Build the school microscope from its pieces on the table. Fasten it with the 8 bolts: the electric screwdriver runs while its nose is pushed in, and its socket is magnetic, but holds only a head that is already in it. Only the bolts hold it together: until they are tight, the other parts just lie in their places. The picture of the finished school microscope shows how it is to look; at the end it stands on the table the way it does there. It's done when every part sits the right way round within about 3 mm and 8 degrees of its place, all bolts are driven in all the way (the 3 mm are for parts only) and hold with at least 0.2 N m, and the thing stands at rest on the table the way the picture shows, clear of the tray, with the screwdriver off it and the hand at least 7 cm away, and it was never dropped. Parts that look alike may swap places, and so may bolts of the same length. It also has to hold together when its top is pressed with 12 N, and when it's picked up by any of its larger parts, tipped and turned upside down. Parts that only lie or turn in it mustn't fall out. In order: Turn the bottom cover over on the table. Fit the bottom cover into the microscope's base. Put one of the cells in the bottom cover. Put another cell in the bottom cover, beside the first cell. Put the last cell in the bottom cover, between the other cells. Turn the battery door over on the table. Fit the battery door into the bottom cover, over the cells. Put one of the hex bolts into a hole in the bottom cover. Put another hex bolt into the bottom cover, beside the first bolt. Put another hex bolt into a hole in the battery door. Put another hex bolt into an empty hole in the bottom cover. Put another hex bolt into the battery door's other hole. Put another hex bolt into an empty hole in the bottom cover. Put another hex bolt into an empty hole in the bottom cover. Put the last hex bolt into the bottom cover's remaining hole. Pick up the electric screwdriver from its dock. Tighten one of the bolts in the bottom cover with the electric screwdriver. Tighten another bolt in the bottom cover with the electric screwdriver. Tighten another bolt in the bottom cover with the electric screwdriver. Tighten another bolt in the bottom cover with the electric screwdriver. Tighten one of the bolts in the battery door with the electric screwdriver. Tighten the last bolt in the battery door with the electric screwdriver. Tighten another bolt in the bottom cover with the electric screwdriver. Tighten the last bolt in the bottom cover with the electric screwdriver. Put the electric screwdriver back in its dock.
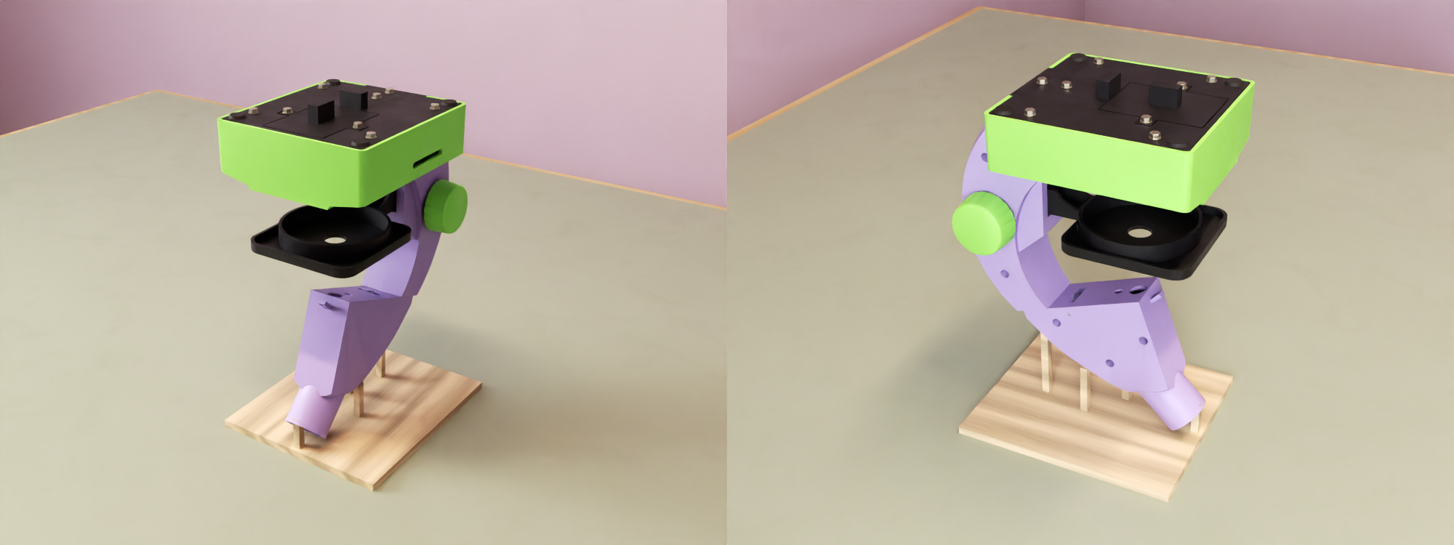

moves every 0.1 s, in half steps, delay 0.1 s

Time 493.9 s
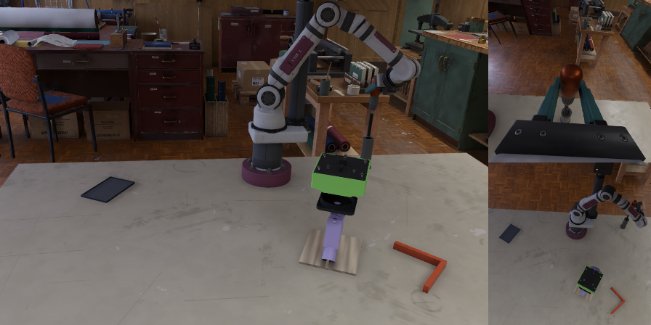C524 R614595638492549587600499510035

R466440473
R469456479
R478470484
R486482489
hold
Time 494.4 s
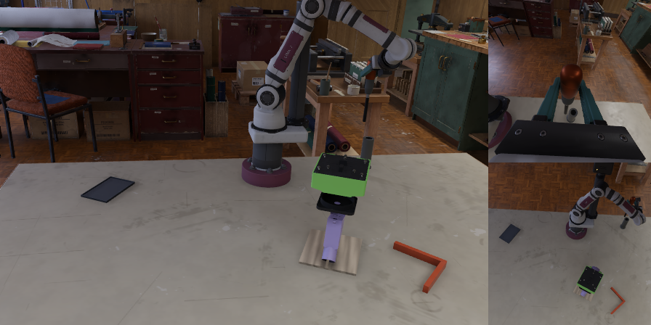C524 R606581633492548587600499510035

hold
hold
hold
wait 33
R501498497500502500500
R507496486500506500500
